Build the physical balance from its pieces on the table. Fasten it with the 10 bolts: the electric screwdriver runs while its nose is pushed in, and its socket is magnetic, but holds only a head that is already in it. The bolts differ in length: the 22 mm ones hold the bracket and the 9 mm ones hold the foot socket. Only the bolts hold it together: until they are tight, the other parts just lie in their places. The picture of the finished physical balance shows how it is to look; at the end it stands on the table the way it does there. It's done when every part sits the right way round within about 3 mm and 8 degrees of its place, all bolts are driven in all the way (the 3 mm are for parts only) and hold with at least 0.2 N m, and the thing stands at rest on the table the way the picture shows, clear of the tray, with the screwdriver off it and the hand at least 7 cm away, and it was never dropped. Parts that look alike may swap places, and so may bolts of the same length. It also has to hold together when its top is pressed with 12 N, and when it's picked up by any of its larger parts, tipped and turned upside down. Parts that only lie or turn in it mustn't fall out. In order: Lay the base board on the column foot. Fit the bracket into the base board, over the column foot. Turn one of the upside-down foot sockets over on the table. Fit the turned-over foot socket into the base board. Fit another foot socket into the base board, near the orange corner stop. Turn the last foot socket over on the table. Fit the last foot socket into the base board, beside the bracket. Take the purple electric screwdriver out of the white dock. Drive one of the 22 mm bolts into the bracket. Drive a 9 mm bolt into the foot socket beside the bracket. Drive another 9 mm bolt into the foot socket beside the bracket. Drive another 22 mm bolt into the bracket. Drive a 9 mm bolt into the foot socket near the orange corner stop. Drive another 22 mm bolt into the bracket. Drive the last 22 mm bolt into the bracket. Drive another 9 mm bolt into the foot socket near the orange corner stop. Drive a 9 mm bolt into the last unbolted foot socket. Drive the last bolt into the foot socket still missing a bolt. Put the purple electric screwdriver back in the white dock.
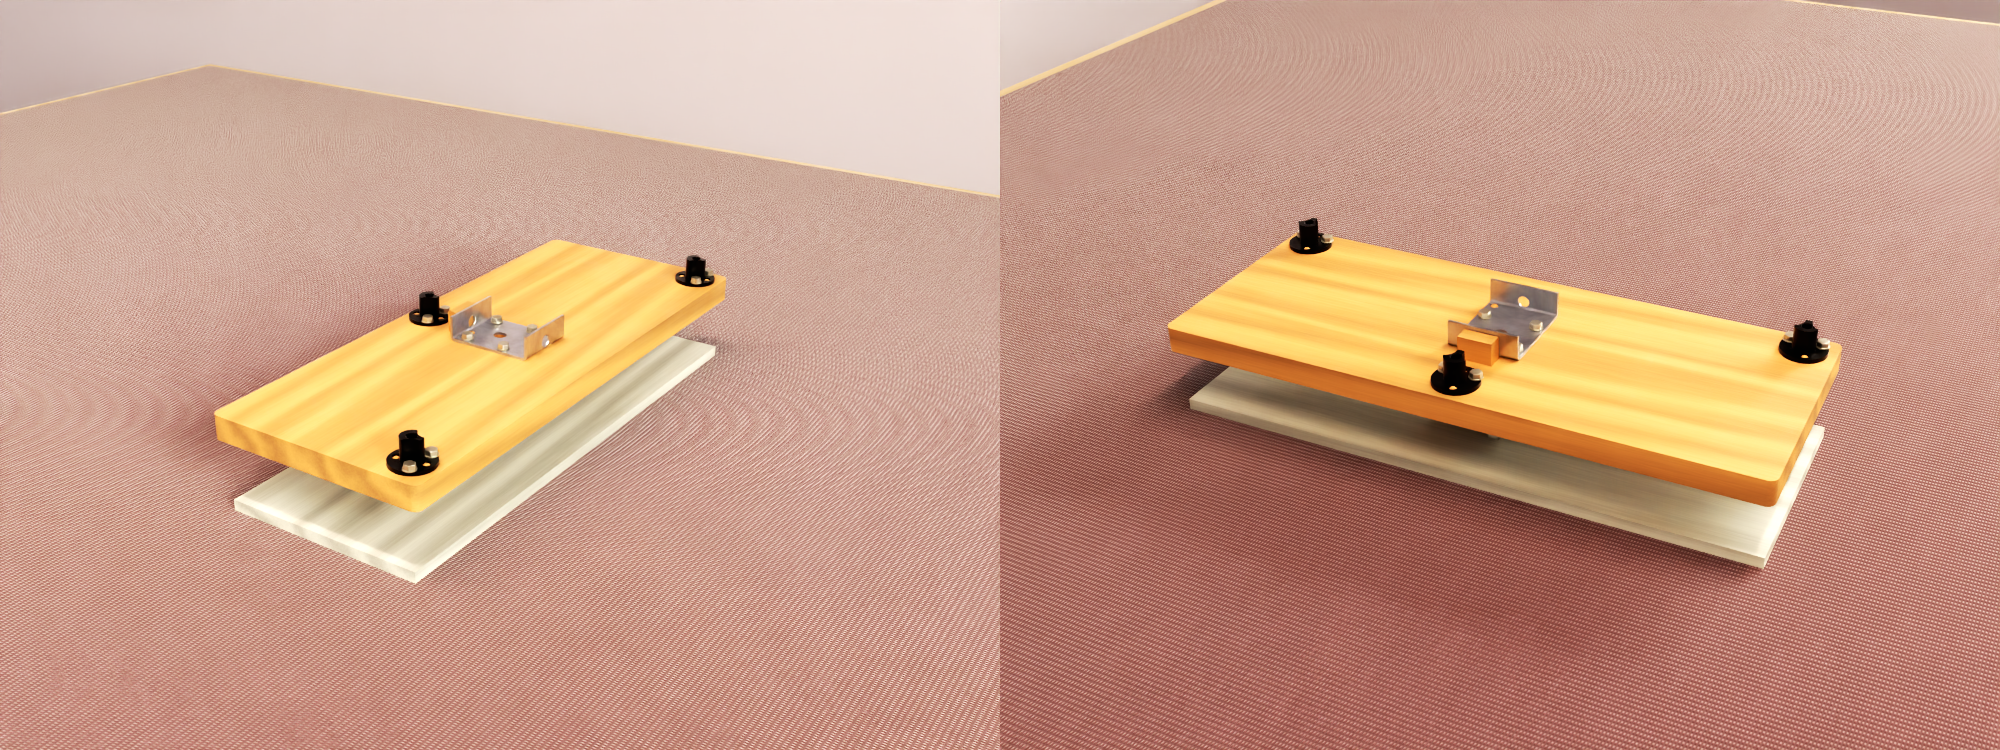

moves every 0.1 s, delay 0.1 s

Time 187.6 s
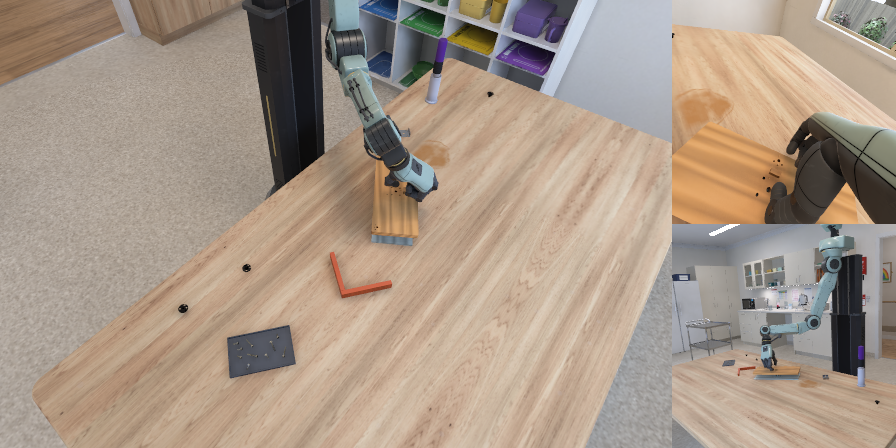C551 R550716457487596526597517485031t521521630i521591632m508553589r487548580e507650526

hold
hold
hold
hold
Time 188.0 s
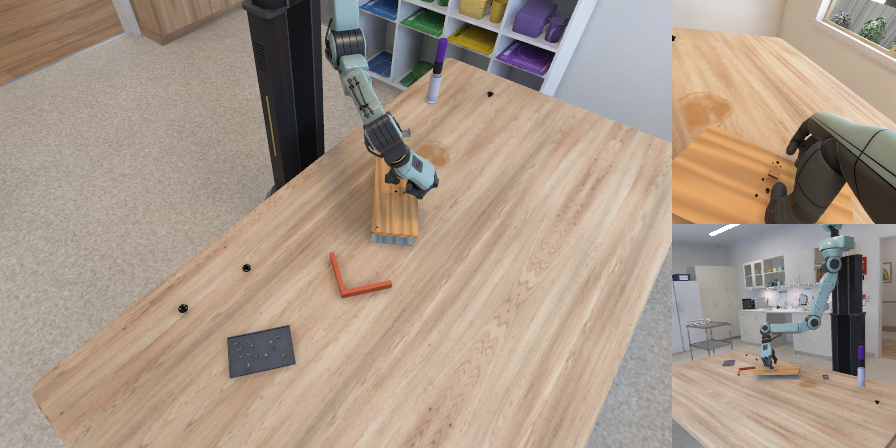C551 R550715457487596526597518485031t521521630i521591632m508553589r487548580e507650525

hold
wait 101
R500487501
R500470501
R500473501
